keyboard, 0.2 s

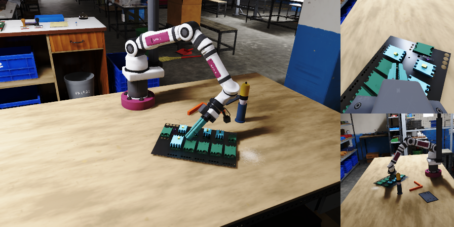R 88 586 916, -65 69 -33, -23 23 95, 6. Camera 621, 1 47 88, 100 -2 0

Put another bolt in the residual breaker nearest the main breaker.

> z15
